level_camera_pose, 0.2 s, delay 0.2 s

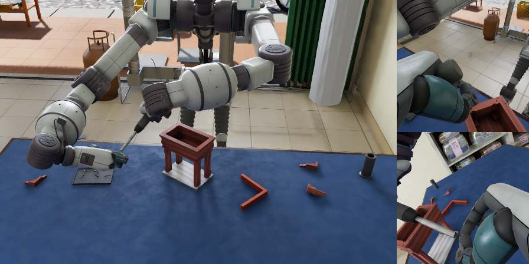R -263 823 1099, 41 53 74, 86 4 -51, 0, tips 24 51 133, 28 67 135, 9 56 79. L -123 786 1252, 34 88 35, 75 -3 -66, 0, tips 47 -77 128, 30 -51 81, 8 -50 81. Base. Camera 1803, 0 55 83, 100 0 0
R434706525541553574586504449000t500500500i500500500m500500500 L469696563534588535575497434000t500500500i500500500m500500500 B500500500

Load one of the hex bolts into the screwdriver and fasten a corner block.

R434705525538563568583508446000t501510492i501495498 L469696563534588534575497434000t499497498i501494490m500493491
